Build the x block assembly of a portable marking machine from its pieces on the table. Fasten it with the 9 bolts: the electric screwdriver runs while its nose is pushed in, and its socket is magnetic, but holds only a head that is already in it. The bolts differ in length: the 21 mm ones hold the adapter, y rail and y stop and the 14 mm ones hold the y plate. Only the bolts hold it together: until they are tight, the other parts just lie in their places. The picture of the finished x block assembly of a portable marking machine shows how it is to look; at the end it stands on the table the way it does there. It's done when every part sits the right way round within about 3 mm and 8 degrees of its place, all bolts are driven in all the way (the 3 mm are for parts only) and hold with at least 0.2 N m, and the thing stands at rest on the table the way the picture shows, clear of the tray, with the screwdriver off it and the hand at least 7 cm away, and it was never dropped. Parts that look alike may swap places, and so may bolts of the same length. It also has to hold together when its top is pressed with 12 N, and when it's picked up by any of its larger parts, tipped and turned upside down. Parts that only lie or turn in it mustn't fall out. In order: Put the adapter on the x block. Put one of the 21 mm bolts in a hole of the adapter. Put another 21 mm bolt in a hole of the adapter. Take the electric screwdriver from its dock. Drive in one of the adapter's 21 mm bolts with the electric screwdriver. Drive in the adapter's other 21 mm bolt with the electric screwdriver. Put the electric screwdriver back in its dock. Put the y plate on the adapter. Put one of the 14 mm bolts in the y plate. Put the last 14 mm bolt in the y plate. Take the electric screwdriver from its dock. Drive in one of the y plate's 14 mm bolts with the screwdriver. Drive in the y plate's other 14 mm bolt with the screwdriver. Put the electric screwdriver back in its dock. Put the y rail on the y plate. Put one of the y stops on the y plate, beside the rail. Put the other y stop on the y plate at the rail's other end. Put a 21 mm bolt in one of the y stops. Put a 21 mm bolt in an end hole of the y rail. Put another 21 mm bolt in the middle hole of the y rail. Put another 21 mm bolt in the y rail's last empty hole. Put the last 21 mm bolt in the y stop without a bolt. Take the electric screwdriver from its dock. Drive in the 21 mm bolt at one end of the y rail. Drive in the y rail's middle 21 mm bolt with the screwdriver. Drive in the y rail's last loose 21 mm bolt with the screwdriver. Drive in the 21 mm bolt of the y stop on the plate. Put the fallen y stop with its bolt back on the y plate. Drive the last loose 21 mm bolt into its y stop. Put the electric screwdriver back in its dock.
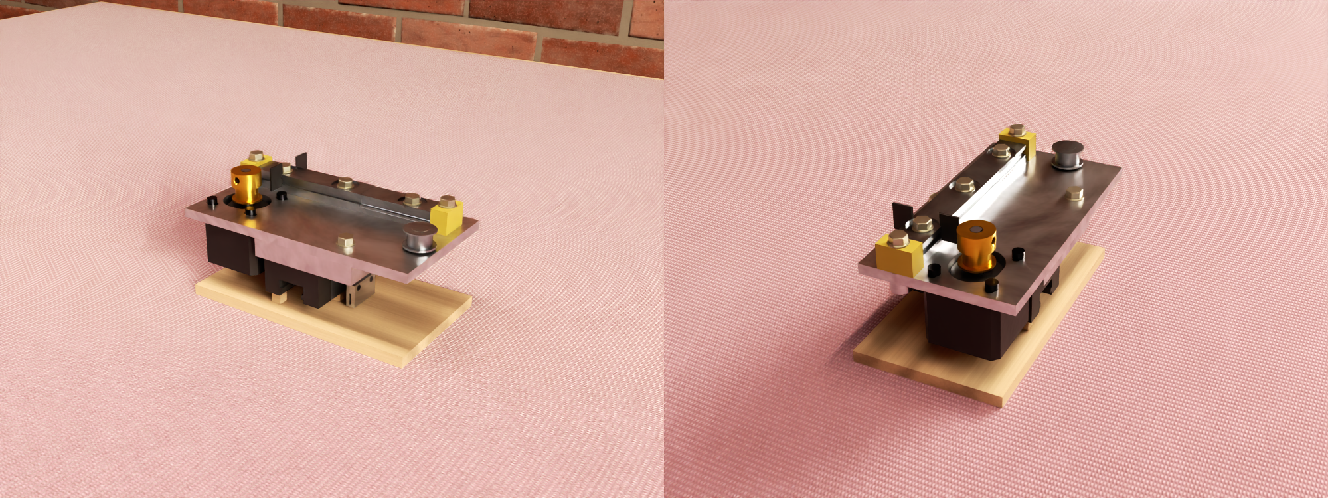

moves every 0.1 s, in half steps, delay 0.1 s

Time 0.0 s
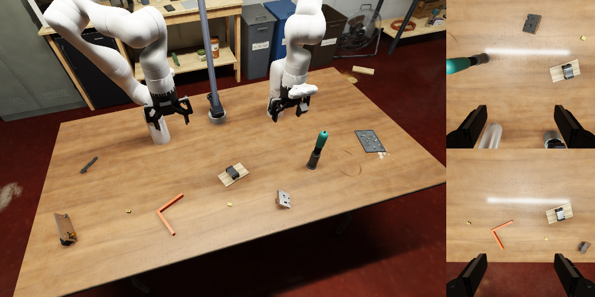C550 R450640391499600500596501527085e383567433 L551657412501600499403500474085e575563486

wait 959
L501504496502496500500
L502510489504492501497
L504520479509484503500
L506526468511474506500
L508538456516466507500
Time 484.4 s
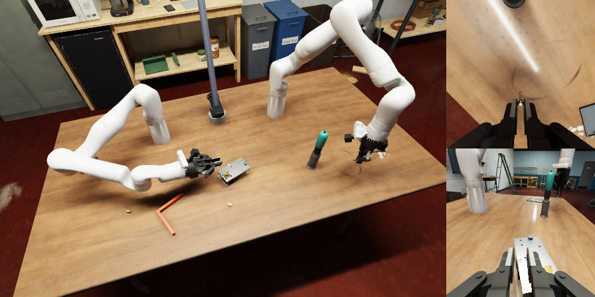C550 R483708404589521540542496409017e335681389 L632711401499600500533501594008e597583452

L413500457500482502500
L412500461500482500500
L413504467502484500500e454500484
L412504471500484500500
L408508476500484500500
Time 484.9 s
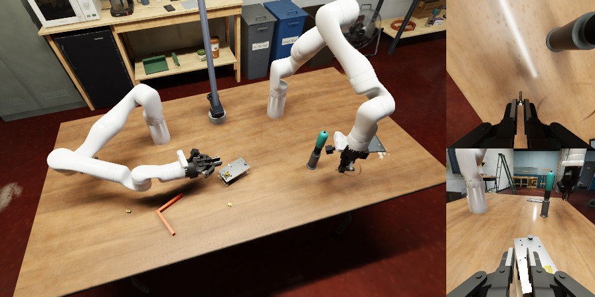C550 R483708404589521540542496409017e335681389 L609711390499600500517500598008e584583447

L407508480500482500500
L408508484500482500500
L409510492500484502500
L408512498500484502500
L409514500500484500500
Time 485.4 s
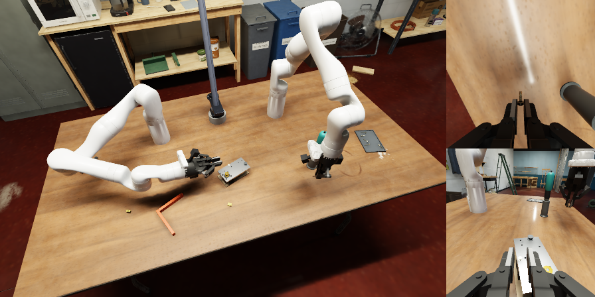C550 R483708404589521540542496409017e335681389 L585714386498600500501500600008e570583444

L403514503500486500500
L408516508500484500500
L409518512500484500500
L406520517500486500500
L407522523500486500500
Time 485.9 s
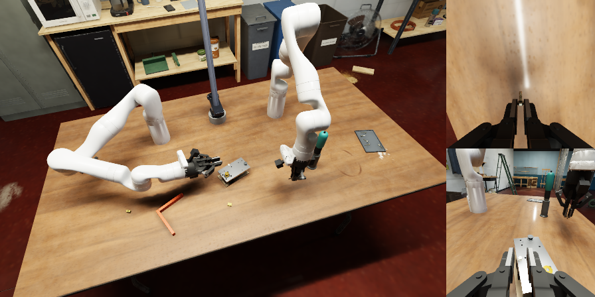C550 R482708404589521540542496409017e335681389 L560718387498600499487500599008e556583443

L416522527500486500500
L425524524498488502500
L438524519498492502500
L454526514500494500500
L468526512
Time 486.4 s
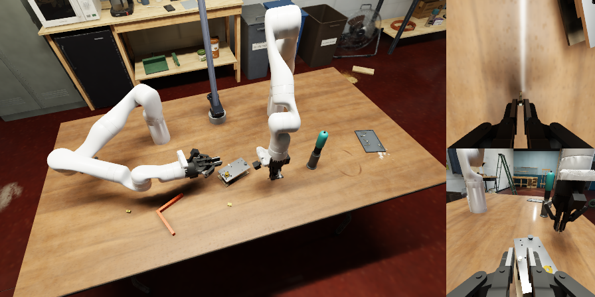C550 R482708404589521540542496409017e335681389 L540724393498600499476501597008e542584445

L481528507500498500500
L491526504
L494524501
L500520500
L500516500
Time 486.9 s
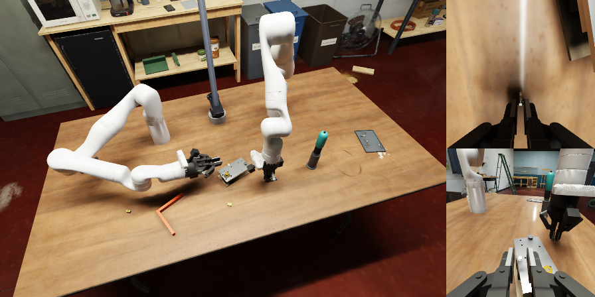C550 R482708404589521540541496409017e335681389 L536731394498600499475501597008e538588442

L500510498
hold
L500504500
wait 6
L500504500500500500506
hold
hold
hold
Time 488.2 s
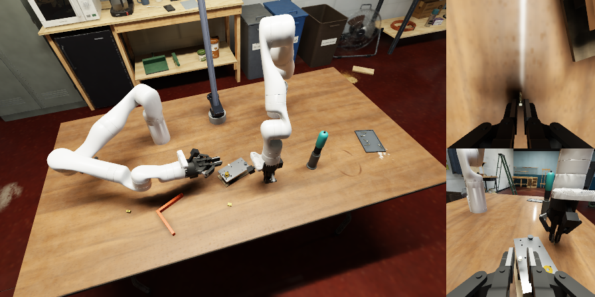C550 R482708404589521540541496409017e335681389 L536733394498600499475501597010e538589441

L500504498500500500497
hold
L500498498500500500508
L498488498
L500470498
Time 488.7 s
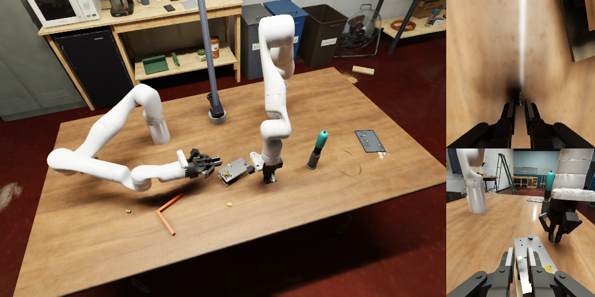C550 R482708404589521540542496409017e335681389 L536733394498600499475500597014e538589441

L500456500
L502456500
L500470500
L500482498
L500494502500500500500
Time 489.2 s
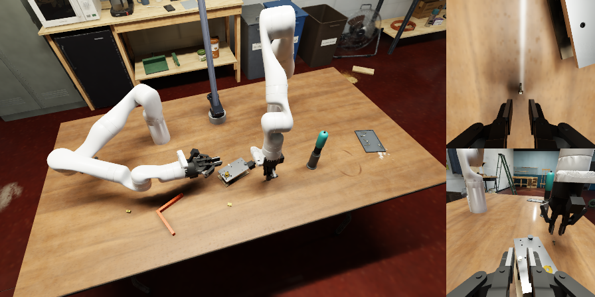C550 R482708404589521540541496409017e335681389 L536724394498600499475501597022e538584446

L500498500
hold
hold
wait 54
R502498500
R508498499499500504500 L504494501
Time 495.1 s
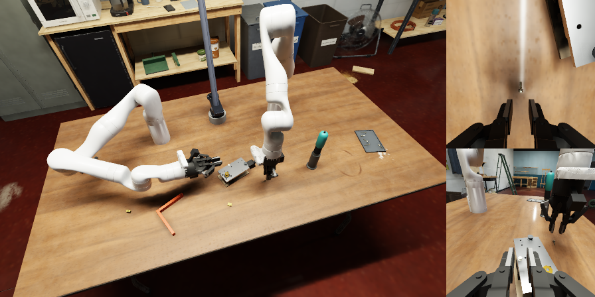C550 R483708404589521540541496409017e335681389 L536723394498600499475501597022e539584447

R518498497496500511505 L509484503500502500540
R530500495492500522500 L519468505500506500540
R541500491487500531500 L528458509500508500540
R555500488484500537500 L539446513500510500540
R565502486481500544500 L545440514500512500520
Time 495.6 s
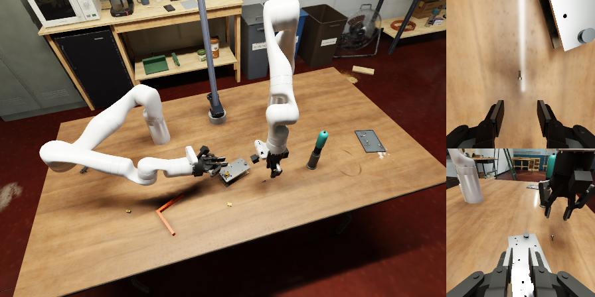C550 R490707402584539538542497410023e344662380 L541716395498600499479501598056e542580450

R571504487480500546500 L551436515500512500500
R573508487478502549500 L554438517502514500500
R571512487480504546500 L552440517502514500500
R566510484480506544500 L546446516502512500500
R560514483481506544500 L543450515500512498500
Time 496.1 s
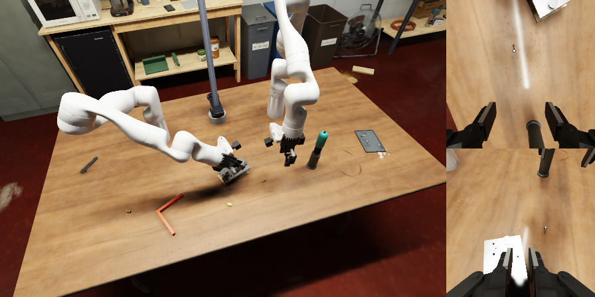C550 R508710399559576527542499409022e389611377 L554699400498600499491501600066e551572462

R560512485483508542500 L545452514500512498500
R556516484483510542500 L548450516502512498500
R556520486483510542500 L550450517502512500500
R557528488485512543500 L550450519500514500500
R555534490485512543500 L557450522500514500500
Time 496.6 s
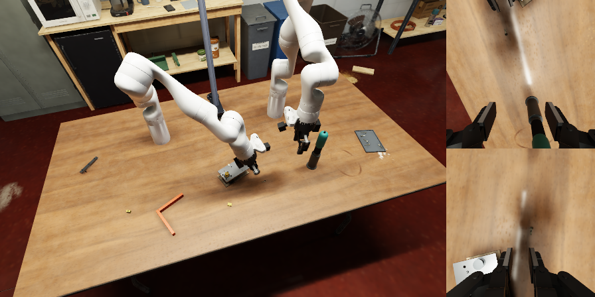C550 R524714395529595511535501406022e433594395 L566686405498600499503501600066e558566471

R548540495487512539500 L561448522502516500500
R540546499490510532500 L567446521502518498500
R526546497492506524500 L565452521500518498500
R513542496495502515500 L563460523500518500500
R507528495497502507500 L555478523502514500500
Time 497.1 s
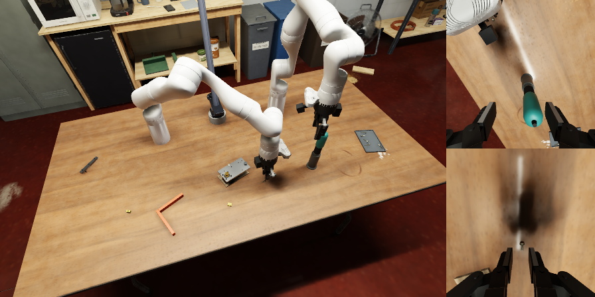C550 R535723394502600501527501404022e465605406 L583673411499600499518501598066e563563481

R504518497 L544492517502510500500
R500508498500500500500 L528506509500508500500
L519512505
L506516501500502498500
L502512502
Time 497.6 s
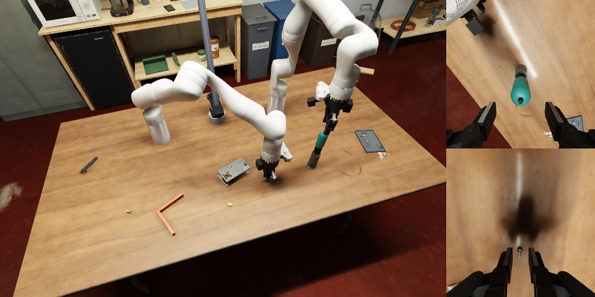C550 R536726394500600501527501404022e469608406 L591672414499600499526501597066e566563483

L498508500
L500502500
hold
hold
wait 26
R500502500500500500496
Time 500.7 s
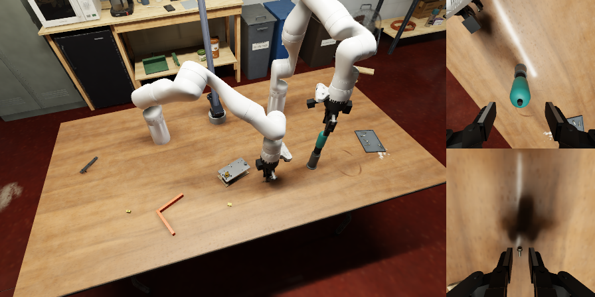C550 R536726394500600501527501404022e468608406 L591674414500600499526501597066e566563483

R500504500
R500508500
R500514500
R500518502
R498518502
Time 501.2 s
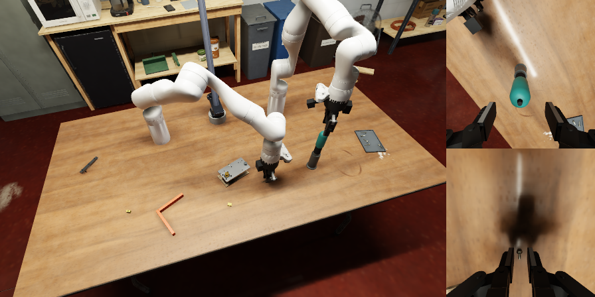C550 R536729394500600501527501404018e469609406 L591674414500600499526501597066e566563483

R500514502
R500512500
R500512502
R500508500
R500504500
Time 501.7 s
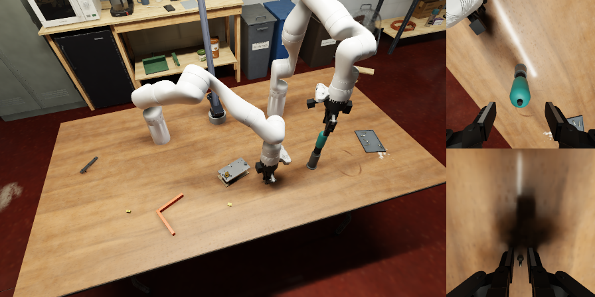C550 R536732394500600501527501404018e470611405 L591674414500600499526501597066e566563483

hold
R500504500500500500482
hold
hold
hold
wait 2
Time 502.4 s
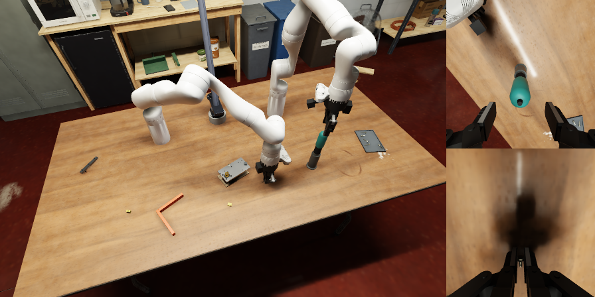C550 R536732394500600501527501404008e470611406 L591674414500600499526501597066e566563483

hold
hold
hold
hold
hold
hold
hold
hold
hold
hold
hold
hold
hold
hold
hold
R498504500
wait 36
R498502500
R498498500
R498490500
R498476500500498500500
R496464501501494496500
R490462502504488491500e456472481
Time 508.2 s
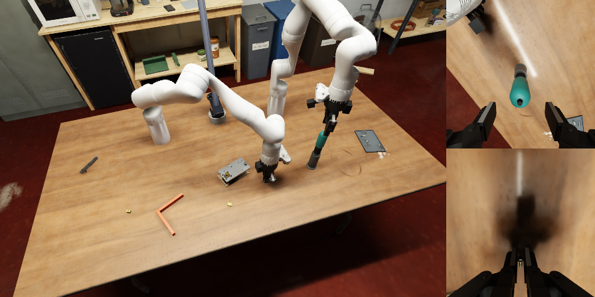C550 R535730394500600501527501404008e469610406 L591674414500600499526501597066e566563483

R482466501507482484500
R476466502512474476500
R474468505515468469500
R472474505518468466500
R473478509522470466500
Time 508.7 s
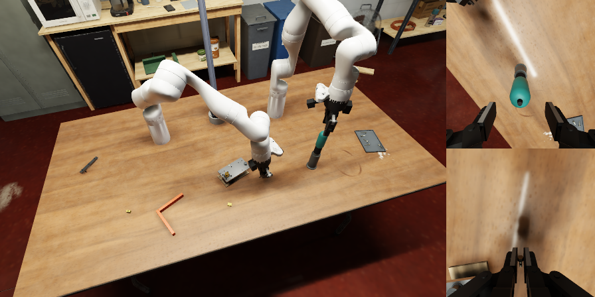C550 R531721395516598509546501411008e451602397 L591674414499600499526501597066e566563483

R473482509525470469500e385550413
R473484509525472469500
R475484509527472471500
R472482505531474470500
R470482505535474467500
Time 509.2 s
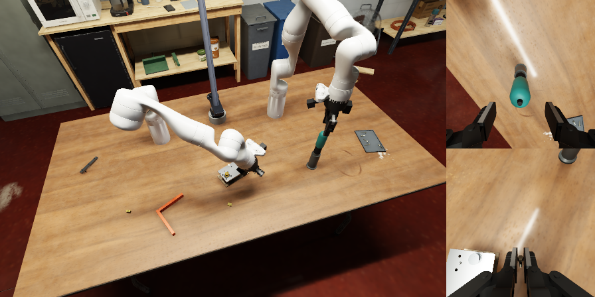C550 R524716397536586535568501427008e424614377 L591674414499600499526501597066e566563483

R463484507540478464500
R461484507544482462500
R458484505548490461500
R459486507548494463500
R463496509543498468500
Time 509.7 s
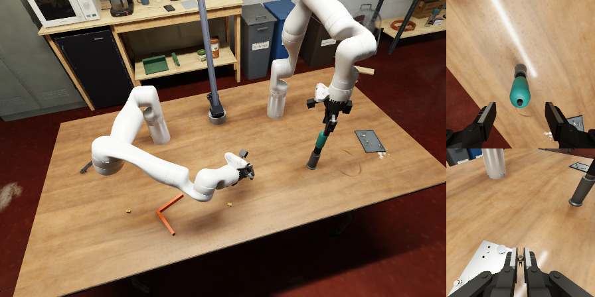C550 R514711398551554567580500440008e400647363 L591674414500600499526501597066e566563483

R473504507536498473500e456632504
R483512505527498481500
R491520504516500489500
R496522503509500494500
R500520500
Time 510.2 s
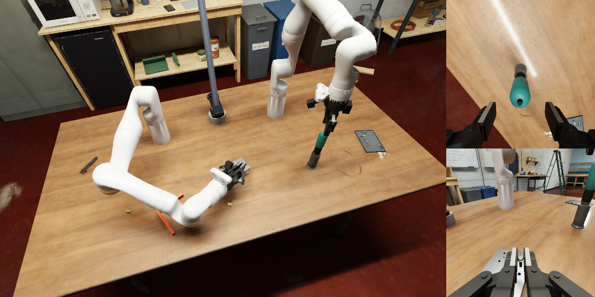C550 R508712400558522579581500441008e389676363 L591674414500600499526501597066e566563483

R500514500
R501508504
hold
R500502500
hold
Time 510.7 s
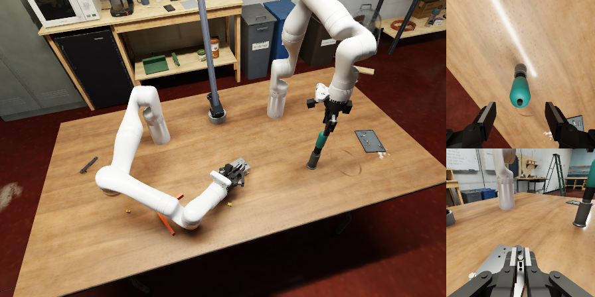C550 R508715400558520579581500441008e390679364 L591674414500600499526501597066e566563483

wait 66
R500502500
hold
R500504500
R500504502
R500506502
hold
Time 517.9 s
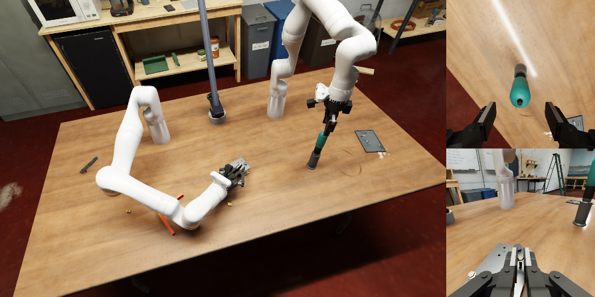C550 R508716400558520579581500441008e390680364 L591674414500600499526501597066e566563483

R500504500
hold
R498502498
R498502498
R500504500
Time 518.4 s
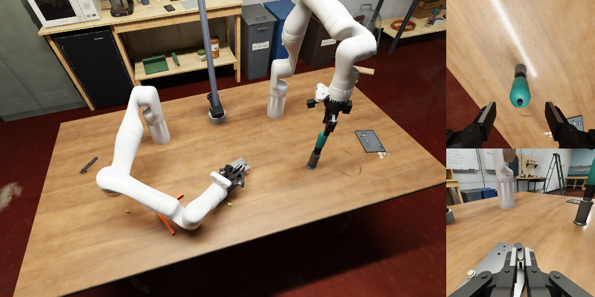C550 R507717400558520579581500441008e390680364 L591674414500600499526501597066e566563483

hold
R502502502
R502502500
R502502498
R500504498
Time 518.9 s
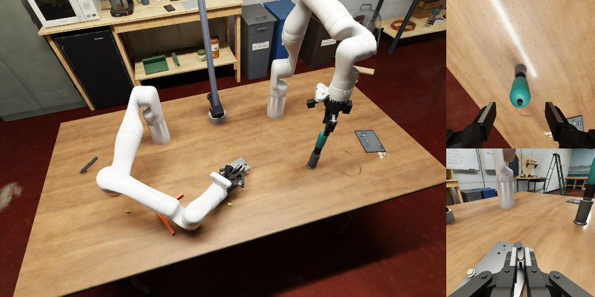C550 R508717400558520579581500441008e390680364 L591674414500600499526501597066e566563483

R498504498498500500500
hold
R498500500
R498502500
R500502498
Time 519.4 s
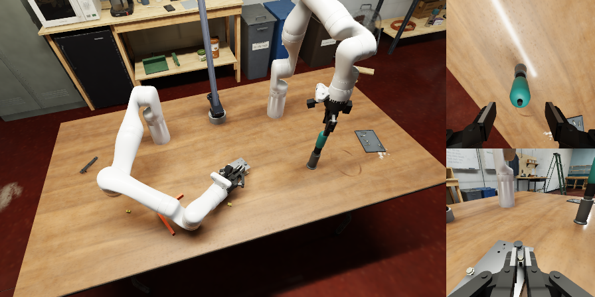C550 R508718400558520579581500441008e390681364 L591674414500600499526501597066e566563483

R500504498
R502504500
hold
hold
hold
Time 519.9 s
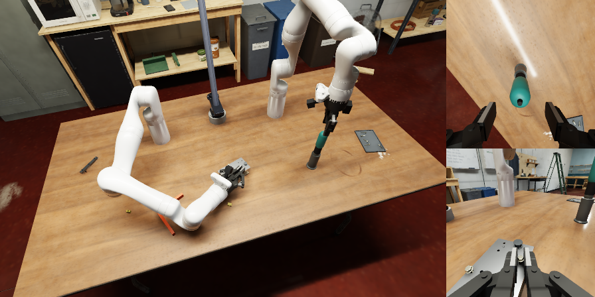C550 R508719400558521579581500441008e390681364 L591674414500600499526501597066e566563483

hold
hold
hold
hold
hold
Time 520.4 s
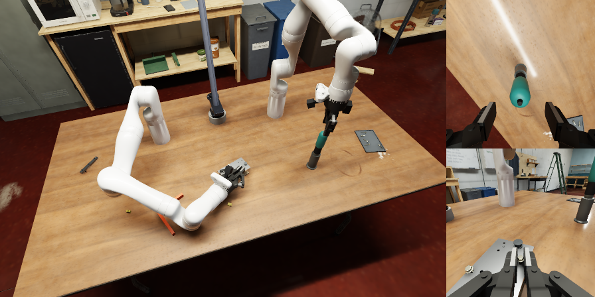C550 R508719400558521579581500441008e390681364 L591674414500600499526501597066e566563483

hold
hold
hold
hold
hold
hold
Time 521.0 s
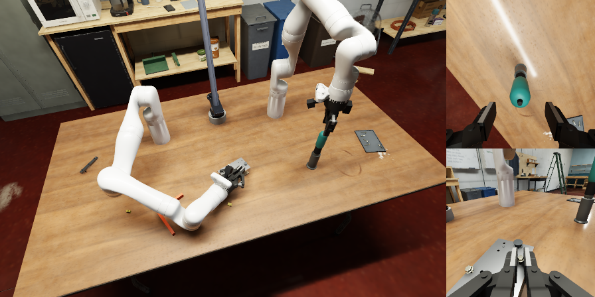C550 R508719400558521579581500441008e390681364 L591674414500600499526501597066e566563483

hold
hold
hold
hold
hold
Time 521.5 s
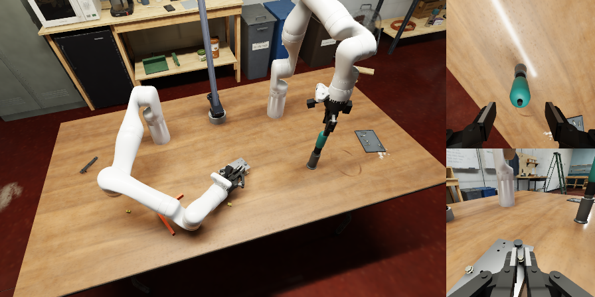C550 R508719400558521579581500441008e390681364 L591674414500600499526501597066e566563483

hold
hold
hold
hold
hold
hold
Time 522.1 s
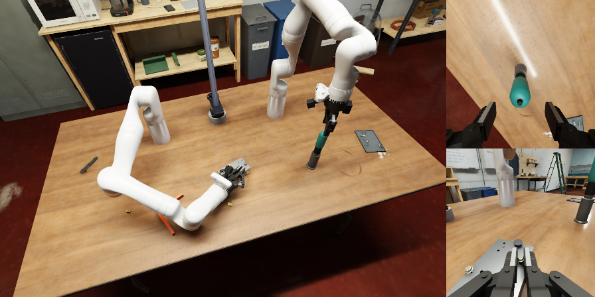C550 R508719400558521579581500441008e390681364 L591674414500600499526501597066e566563483

hold
hold
R500500500500500500515
R500500500500500500509
hold
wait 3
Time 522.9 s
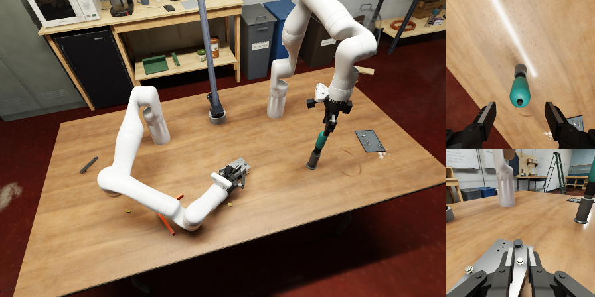C550 R508719400558521579581500441017e390681364 L591674414500600499526501597066e566563483

hold
R500496498
R497492496
R495488493
R490486488
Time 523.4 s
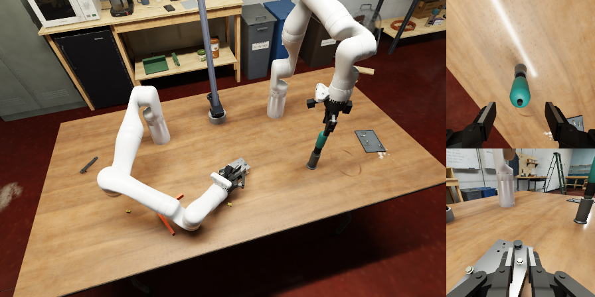C550 R508718400558521579581500441017e390680364 L591674414500600499526501597066e566563483

R487478482
R484472477
R481464473
R479464473
R482470477
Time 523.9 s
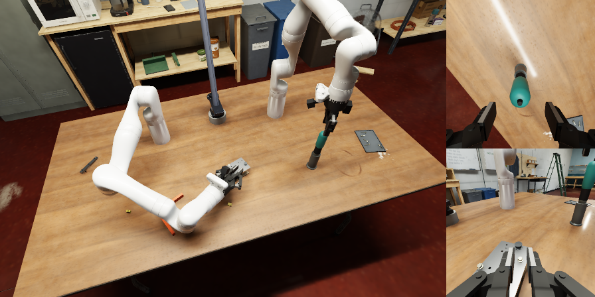C550 R504712395558521579581500441017e388676364 L591674414500600499526501597066e566563483

R487482486
hold
R500498498
hold
hold
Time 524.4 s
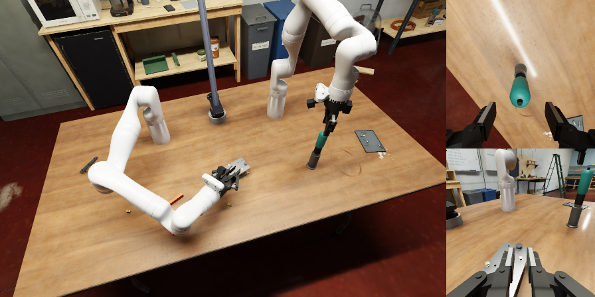C550 R501707391558521579581500441017e386673364 L591674414500600499526501597066e566563483

hold
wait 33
L500502500
L502508498
L502516498502500502500
L500526498
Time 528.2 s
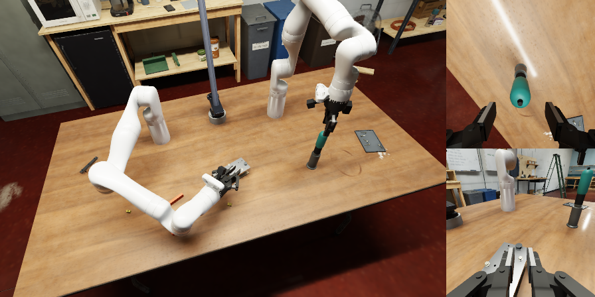C550 R501708391558521579581500441017e387673364 L592674414500600499526501597066e566563482

L500534500500500502487
L502540500
L504542501500500500500
L502544500
L500540500
